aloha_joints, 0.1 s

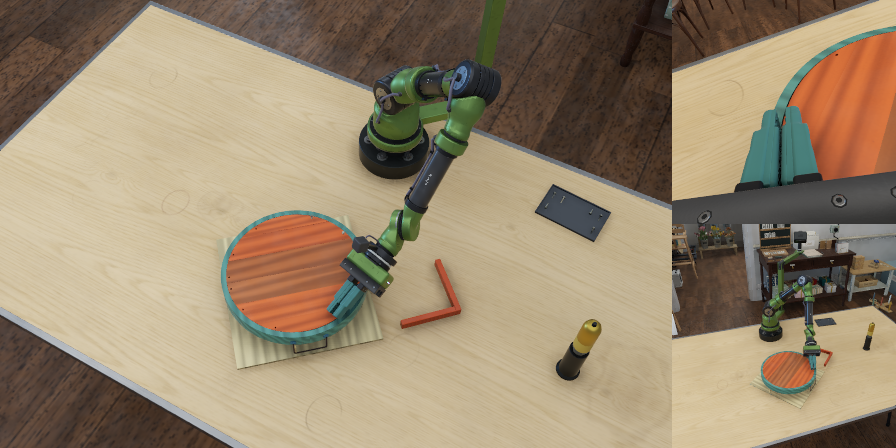R joints -21 43 -43 123 -137 34 -8, 429 -267 95, 45 -79 -42, -87 -50 0, 6. Camera 1132 -463 1468, -54 15 -83, 28 96 -1
[-0.367, 0.748, -0.758, 2.145, -2.399, 0.595, -0.132, 0.06]

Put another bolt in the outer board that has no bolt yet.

[-0.367, 0.748, -0.757, 2.145, -2.398, 0.595, -0.132, 0.21]
